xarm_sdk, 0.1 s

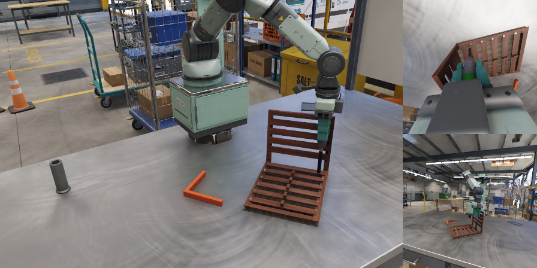R 499 116 173, 1 1 -100, 58 -81 0, 30. Camera 1164 -625 656, -80 40 -44, 47 88 -6
arm.set_servo_cartesian([498.7, 116.3, 172.9, 179.8, -0.8, 35.7])
arm.set_gripper_position(267)

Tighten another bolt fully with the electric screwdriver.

arm.set_servo_cartesian([500.7, 116.0, 174.9, 179.8, -0.8, 27.7])
arm.set_gripper_position(0)
